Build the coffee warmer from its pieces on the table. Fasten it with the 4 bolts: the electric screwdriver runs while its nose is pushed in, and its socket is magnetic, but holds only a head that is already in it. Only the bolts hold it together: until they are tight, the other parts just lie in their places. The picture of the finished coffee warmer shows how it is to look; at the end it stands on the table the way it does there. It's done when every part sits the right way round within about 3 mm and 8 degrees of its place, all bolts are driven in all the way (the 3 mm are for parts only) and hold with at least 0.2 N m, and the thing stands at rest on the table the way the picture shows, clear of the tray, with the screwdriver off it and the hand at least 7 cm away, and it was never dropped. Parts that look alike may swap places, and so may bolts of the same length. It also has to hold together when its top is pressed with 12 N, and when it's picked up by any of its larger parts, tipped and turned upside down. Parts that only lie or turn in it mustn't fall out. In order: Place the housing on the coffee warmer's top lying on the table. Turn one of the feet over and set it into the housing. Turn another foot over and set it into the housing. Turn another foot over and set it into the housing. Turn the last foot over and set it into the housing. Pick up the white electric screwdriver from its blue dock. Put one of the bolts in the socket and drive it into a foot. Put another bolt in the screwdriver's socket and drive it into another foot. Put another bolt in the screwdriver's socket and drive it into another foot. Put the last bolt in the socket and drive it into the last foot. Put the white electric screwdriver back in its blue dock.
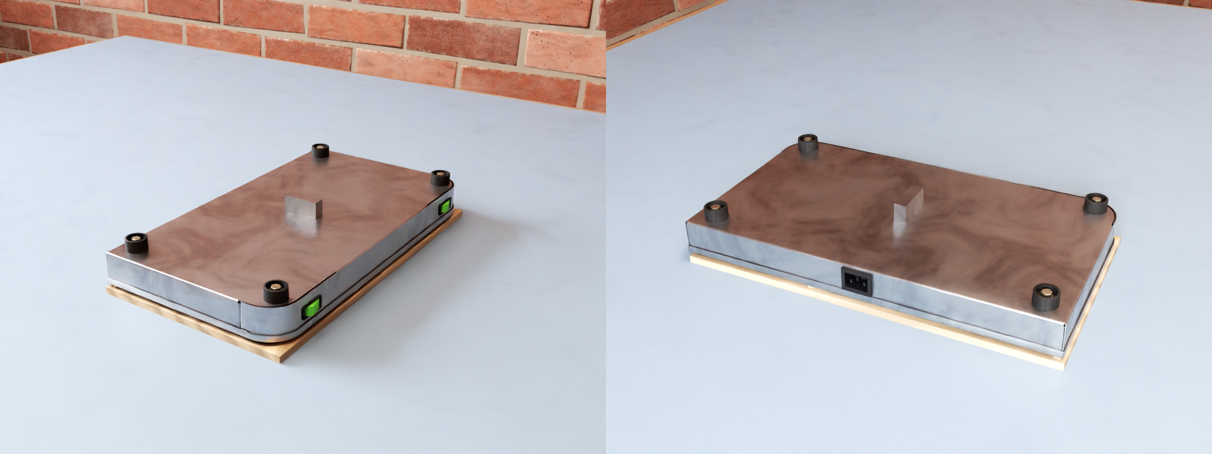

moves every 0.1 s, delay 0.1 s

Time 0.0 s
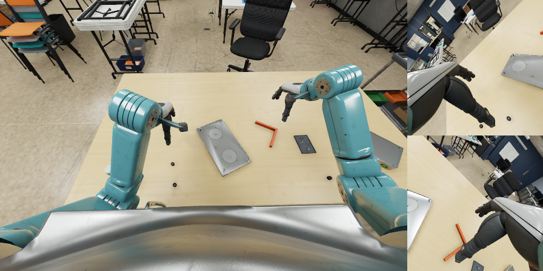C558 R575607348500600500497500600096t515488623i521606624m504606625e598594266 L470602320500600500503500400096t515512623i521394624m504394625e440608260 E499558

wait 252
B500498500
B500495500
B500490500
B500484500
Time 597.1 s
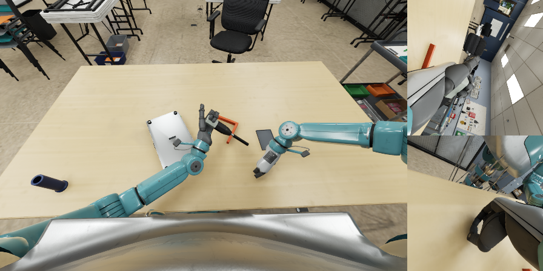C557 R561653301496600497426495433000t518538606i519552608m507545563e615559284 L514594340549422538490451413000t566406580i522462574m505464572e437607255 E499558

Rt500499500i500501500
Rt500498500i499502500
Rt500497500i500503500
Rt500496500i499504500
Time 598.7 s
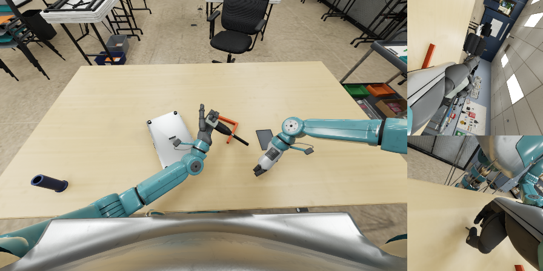C557 R561646302497600495423495436004t517533606i518561608m506543574e617555283 L514594340549422538490451413000t566406580i522462574m505464572e437607255 E499558

R502482509494516497500e505489499
R503483509494517496500
R503485508495518496500
R502487507495518496500
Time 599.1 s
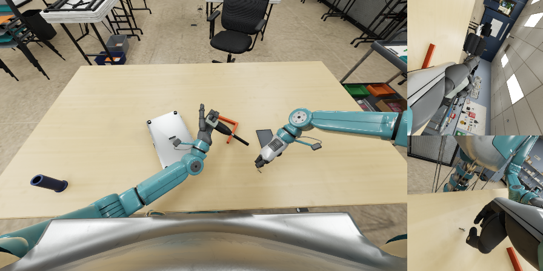C557 R562638305500599488411495454004t517533606i518561608m506543574e619551282 L514594340549422538490451413000t566406580i522462574m505464572e437607255 E499558

R502489506495518495500
R502490505496518495500
R502492503496518496500
R503494501496518496500
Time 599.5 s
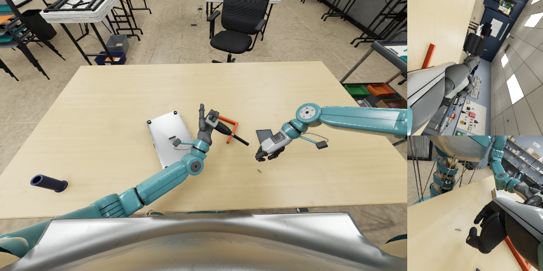C558 R564637304503598481402499481004t517533606i518561608m506543574e622551275 L515597337550422537488451413000t566406580i522462574m505464572e436610253 E499558

R503496500496518495500e506491493
R503497500497518495500
R503497500497518495500
R504498499497518496500
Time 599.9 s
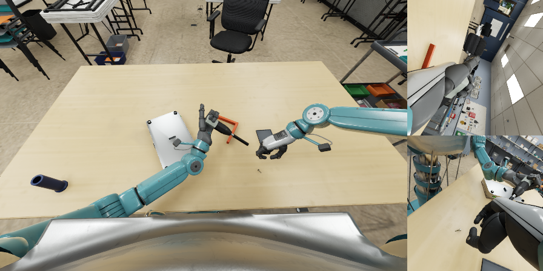C558 R565635304503597475400505508004t517533606i518561608m506543574e625548272 L515597337550422537488451413000t566406580i522462574m505464572e436610254 E499558

R504499499497518496500
R503500499498518495500
R503500499498518495500
R504500499498518495500
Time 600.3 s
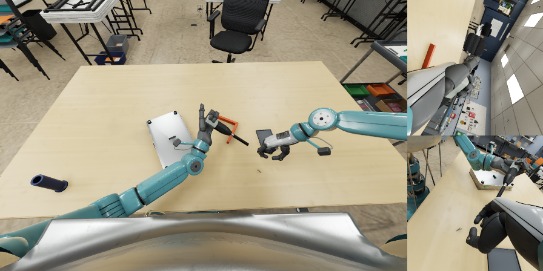C557 R566631307503595470406513532004t517533606i518561608m506543574e627543273 L514594340549422538490451413000t566406580i522462574m505464572e437607255 E499558

R504501499498518495500
R504501500498519495500
R503501500498519495500e504500492
R503501501498518495500
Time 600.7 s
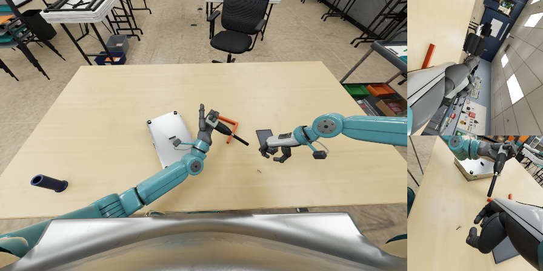C557 R567631307501594466419521555004t517533606i518561608m506543574e629541270 L514594340549422538490451413000t566406580i522462574m505464572e437607255 E499558

R503501501498518495500
R503500502499519495500
R503500502499519495500
R502500502499518495500
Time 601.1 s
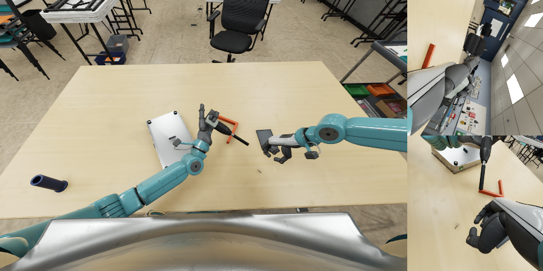C558 R569635304498593464440528575004t517533606i518561608m506543574e630544263 L515597337550422537488451413000t566406580i522462574m505464572e436610253 E499558

R502500502499518495500
R502499503499519495500
R502499503499519494500
R502499503500518494500
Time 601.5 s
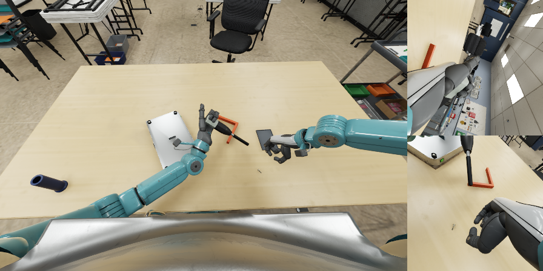C558 R570635305495593463464532587004t517533606i518561608m506543574e630544262 L515597337550422537488451413000t566406580i522462574m505464572e436610253 E499558

R501499503500518494500
R502499504500518494500
R501499503501518494500
R501500502501518494500
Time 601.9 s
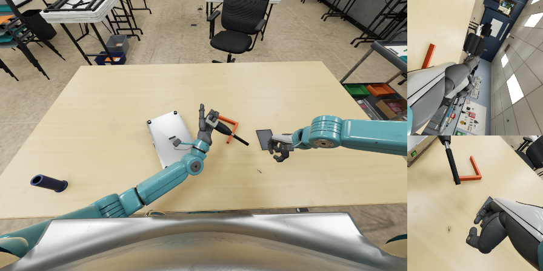C558 R571634307494593465491535593004t517533606i518561608m506543574e630545264 L515597337550422537488451413000t566406580i522462574m505464572e436610253 E499558

R500500502502518494500
R500500501502518493500
R499500500503518493500
R498501499504517493500
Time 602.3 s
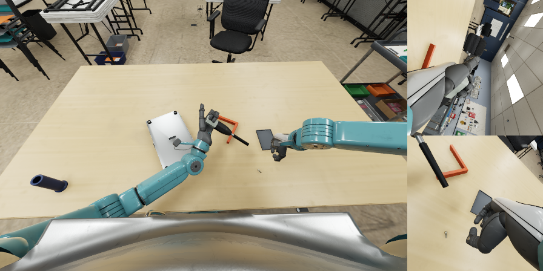C558 R572634308494595468519532593004t517533606i518561608m506543574e628547267 L515597337550422537488451413000t566406580i522462574m505464572e436610253 E499558

R497503496505517493500
R497504494506517493500
R496506490507516494500
R496508487509516494500e487515514
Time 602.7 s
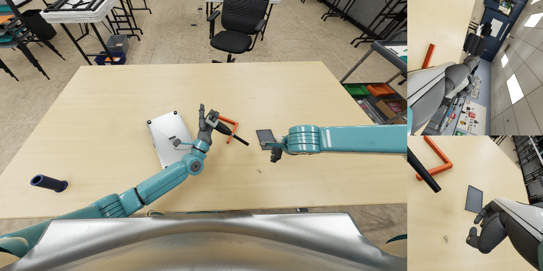C558 R571635306496597476544523587004t517533606i518561608m506543574e624551273 L515597337550422537488451413000t566406580i522462574m505464572e436610253 E499558

R495510483510515494500
R494512480511514494500
R493512478511513495500
R494512480510512496500
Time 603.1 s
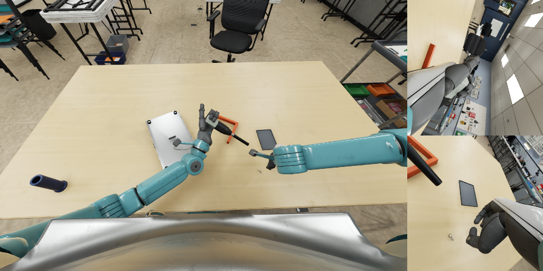C558 R569639300501600491564506577004t517533606i518561608m506543574e618559278 L515597337550422537488451414000t566406580i522462574m505464572e436610253 E499558

R495509484508509498500
R497506488506506499500
R498504492504503499500
hold
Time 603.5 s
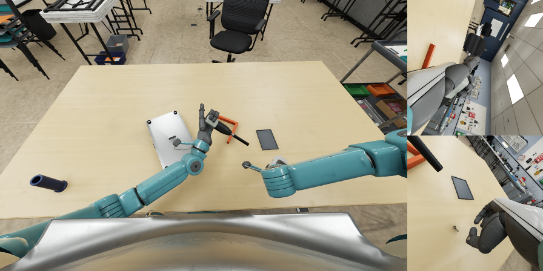C558 R567643294504600503574495567004t517533606i518561608m506543574e612569279 L515597337550422537488451413000t566406580i522462574m505464572e436610253 E499558

hold
hold
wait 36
R500501500
R499503501
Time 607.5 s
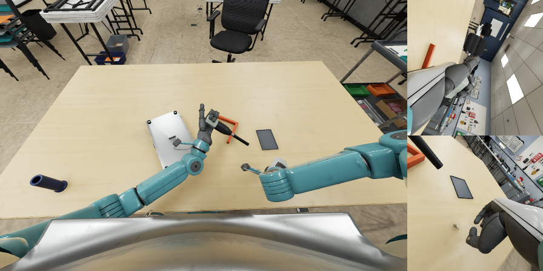C558 R567643293505600504574493567004t517533606i518561608m506543574e611570279 L515597337550422537488451413000t566406580i522462574m505464572e436610253 E499558

R498507503
R497510504e494502504
R497512505
R497512505
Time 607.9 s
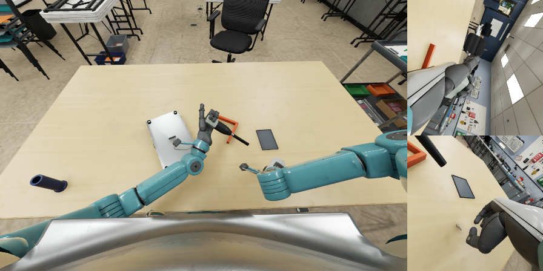C558 R566646294505600504574493567004t517533606i518561608m506543574e610571280 L515597337550422537488451413000t566406580i522462574m505464572e436610253 E499558

R496512505
R496512505
R497512505
R498512503
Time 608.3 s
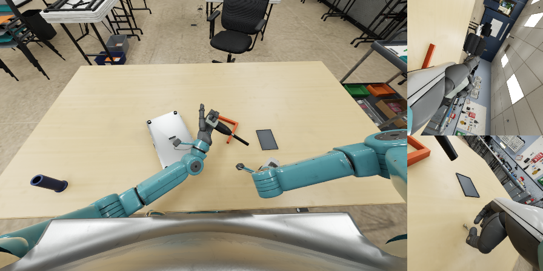C558 R564651296505600504574493567004t517533606i518561608m506543574e607573281 L515597337550422537488451413000t566406580i522462574m505464572e436610253 E499558

R499510501
R500507500
R500505500
R500504499
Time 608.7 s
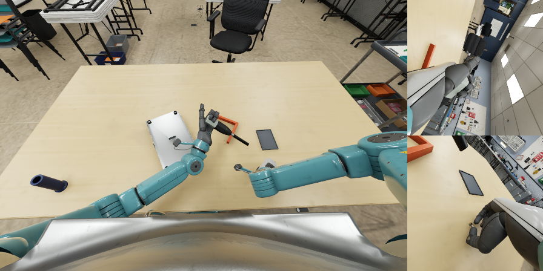C558 R564656297505600504574493567004t517533606i518561608m506543574e606575280 L515597337550422537488451413000t566406580i522462574m505464572e436610253 E499558

R500504499
Rt500499501
hold
Rt500499502
hold
hold
hold
Rt501499502
Rt501498503
Ri500499500
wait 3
Rt501497503
hold
hold
Rt501496504
hold
R501502500
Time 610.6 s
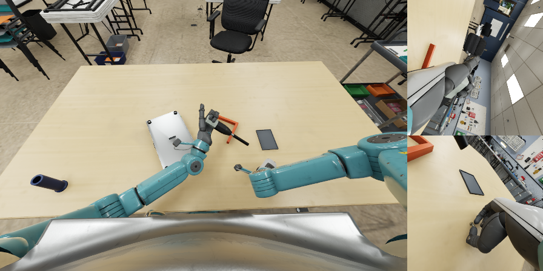C557 R563653301505600504573494568003t517534606i518560608m506543574e606573285 L514594340549422538490451413000t566406580i522462574m505464572e437607255 E499558

R501501500t500501502i500496500
Rt500504500i501495500
hold
Ri501495500
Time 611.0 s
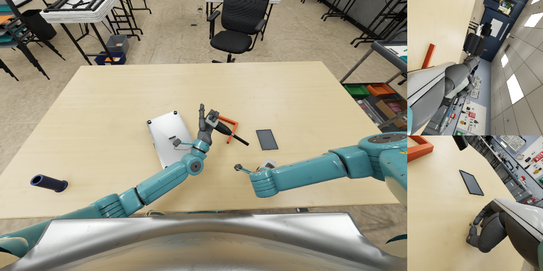C557 R563652301504600504573494568000t518535607i519557608m506543574e606572285 L514594340549422538490451413000t566406580i522462574m505464572e437607255 E499558

Rt500502500i500495500
Rt500502500
Rt500502500i500497500
Rt500499499i500499499
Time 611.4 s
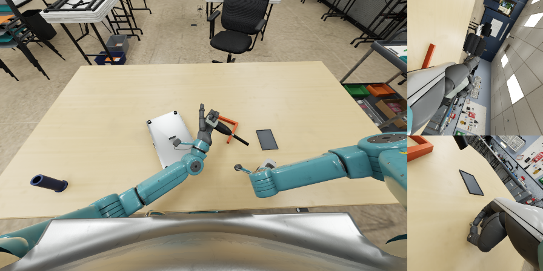C557 R563653301505600504573493568000t518538606i519553608m506543574e606572285 L514594340549422538490451413000t566406580i522462574m505464572e437607255 E499558

Rt501501498i501497498m500500497
hold
Rt500503499i500496499m500500497
Ri500497499m500500497
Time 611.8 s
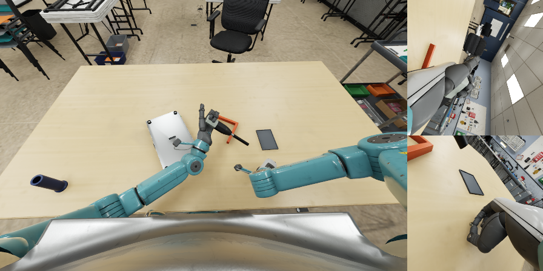C558 R564656297505600504574493567000t518537605i520552607m506543572e606576280 L515597337550422537488451413000t566406580i522462574m505464572e436610253 E499558

Rm500500497
Rm500500497
Rm500500497
Rm500500497
Rm500500497
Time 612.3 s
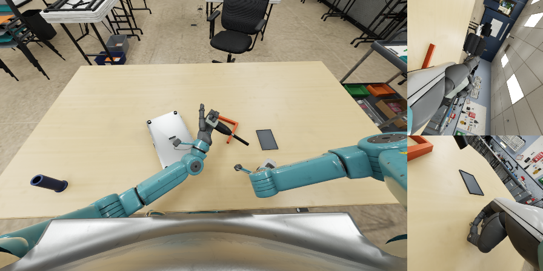C558 R564656297505600504574493567000t518538606i519552607m507543568e606576280 L515597337550422537488451413000t566406580i522462574m505464572e436610253 E499558

Rm500501498
R500500499t500506497i501494497
R500499499t501508496i502493496m500501499
R500498500t501509496i502492495
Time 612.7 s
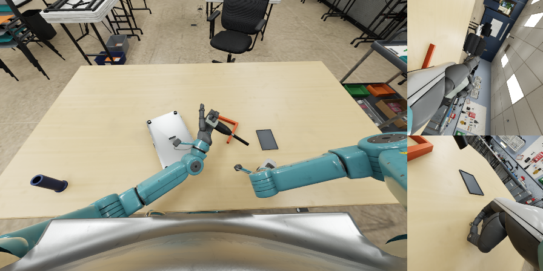C558 R564656297505600504574493567000t518538606i519551608m507544565e606576280 L515597337550422537488451413000t566406580i522462574m505464572e436610253 E499558

R500496501i501491495e500496504
R500493502t501509495m500500499
R499490502499500501500i502491494
R498487503498499503500i502491494
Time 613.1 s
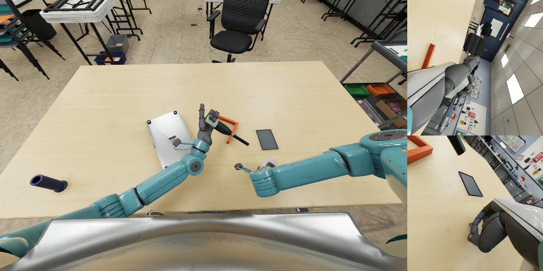C558 R564653298505600504574494567000t517538606i519551608m507545564e606574281 L515597337550422537488451414000t566406580i522462574m505464572e436610253 E499558

R496484507499498504500m500500499
R494482510499498506500
R493482511497497507500
R493482513497495509500
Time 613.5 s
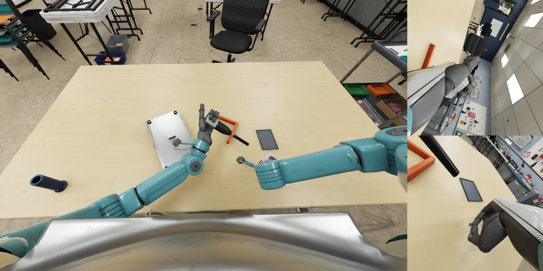C558 R562647300497600502573501569000t517538606i519551608m507545563e610570281 L515597337550422537488451413000t566406580i522462574m505464572e436610253 E499558

R493483514497494510500e514478497
R493485515497494511500
R493487515497493513500
R493489514498491514500
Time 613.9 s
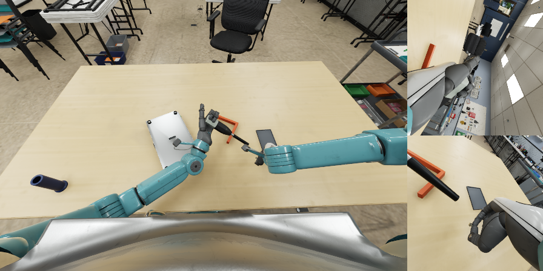C558 R558640306483598496565514574000t517538606i519551608m507545563e615562280 L515597337550422537488451413000t566406580i522462574m505464572e436610253 E499558

R494491512499491514500t502509496
R496493510500491514500
R498495509501491514500
R500497507502491513500
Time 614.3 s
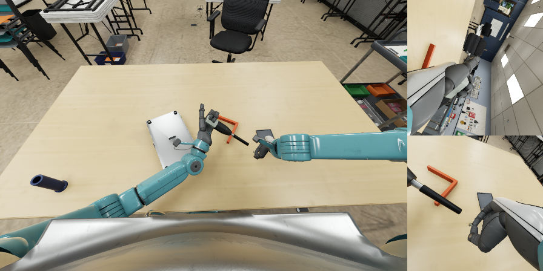C558 R555636311464593492551527582000t517539606i519551608m507545563e622556274 L515597337550422537488451413000t566406580i522462574m505464572e436610253 E499558

R500498505503491513500
R500498504504492513500
R500498503504493512500
R498498503504494511500
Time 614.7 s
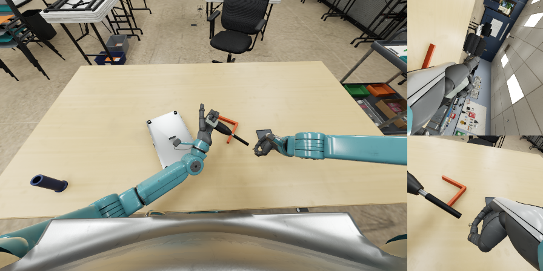C558 R554635313449585490535531589000t517539606i519551608m507545563e627553266 L515597337550422537488451413000t566406580i522462574m505464572e436610253 E499558

R498499503504495509500
R497498503503496508500
R497498502502497506500t502508495
R497498501502498504500
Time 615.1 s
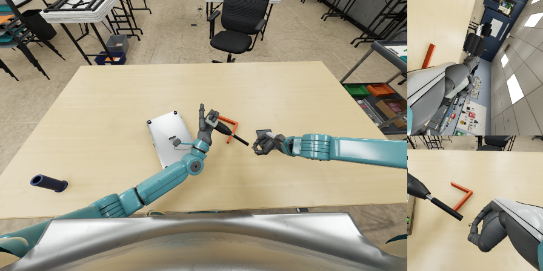C558 R553634315439579490524530592000t517539606i519551608m507545563e629553262 L515597337550422537488451413000t566406580i522462574m505464572e436610253 E499558

R496499501501499503500
R497499502
R497498502t502509495
R499498501501500500500
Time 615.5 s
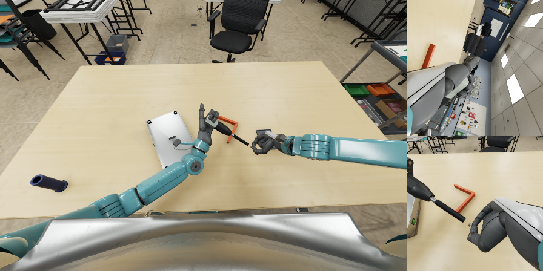C558 R551634315436576490522530593000t518539606i519551608m507545563e629553262 L515597337550422537488451413000t566406580i522462574m505464572e436610253 E499558

hold
hold
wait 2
Ri502490493
hold
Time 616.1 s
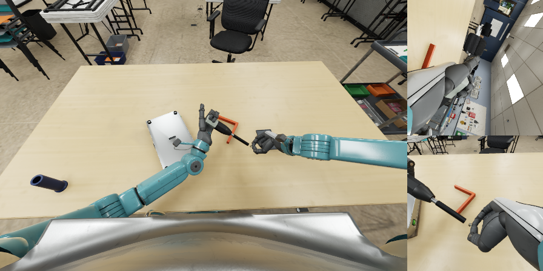C558 R551633315436576491522529593000t518539606i519551608m507545563e629553262 L515597337550422537488451413000t566406580i522462574m505464572e436610253 E499558

Rt502509496
hold
hold
hold
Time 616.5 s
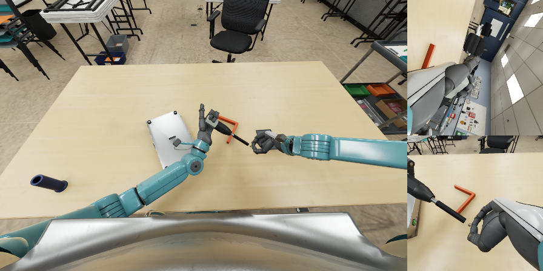C558 R551633315436576491522529593000t518539606i520551608m507545563e629553262 L515597337550422537488451413000t566406580i522462574m505464572e436610253 E499558

hold
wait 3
R499500500501501499500
R499500500504502499500
R499499499507503498500
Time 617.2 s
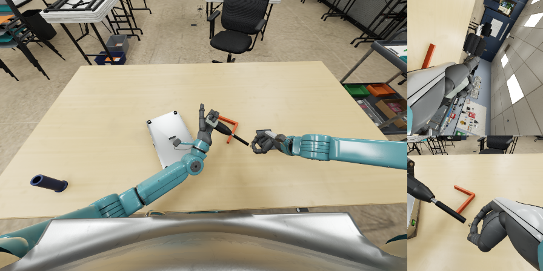C558 R551633316437577492523528593000t518539606i520551608m507545563e629554262 L515597337550422537488451413000t566406580i522462574m505464572e436610253 E499558

R500499499510505496500
R499499500512506495500e498510498
R498499500512506496500
R498499500513506496500
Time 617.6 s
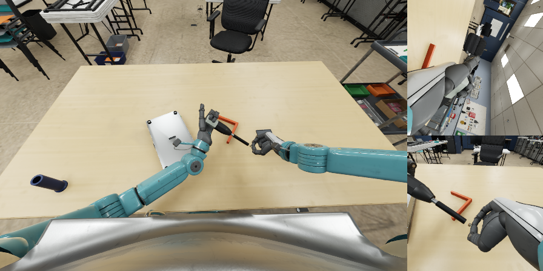C557 R550630319441581507529513595000t518539606i520551608m507545563e629554264 L514594340549422538490451413000t566406580i522462574m505464572e437607255 E499558

R499499499513506496500
R498499499512506496500
R497500499511506496500
R498500499509505497500
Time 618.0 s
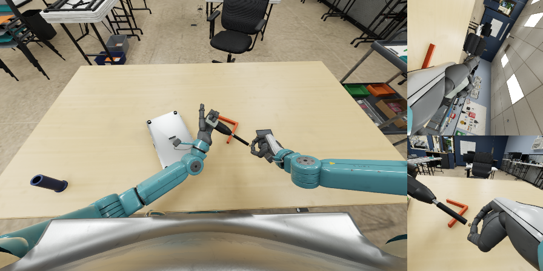C558 R551632317448581527539494592000t518539606i520551608m507545563e628563259 L515597337550422537488451413000t566406580i522462574m505464572e436610253 E499558

R499499499506503498500
R500499500503501499500i502490492
hold
Rt502508496
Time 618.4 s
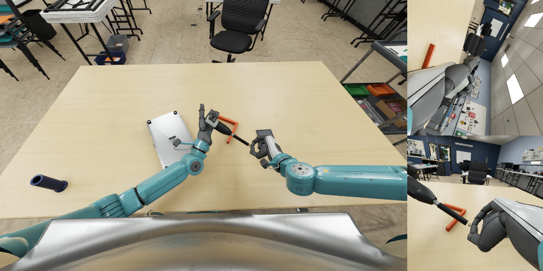C558 R550632317451580535542486590000t518539606i519551608m507545563e626566259 L515597337550422537488451413000t566406580i522462574m505464572e436610253 E499558

hold
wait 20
R499500500
R499500500500500499500
R499500501
